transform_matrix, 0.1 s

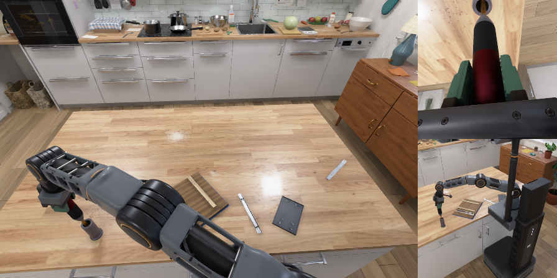R 386 589 250, 0 25 -97, -100 1 0, 35. Base. Camera 23 161 829, 73 -5 -68, -7 -100 0
matrix: -0.014 -1.000 0.002 0.386 -0.967 0.014 0.254 0.589 -0.254 0.002 -0.967 0.250; gripper: 0.035
base: 0.000 0.000 0.000

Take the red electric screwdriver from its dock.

matrix: -0.005 -1.000 0.005 0.387 -0.965 0.006 0.263 0.588 -0.263 -0.004 -0.965 0.289; gripper: 0.000
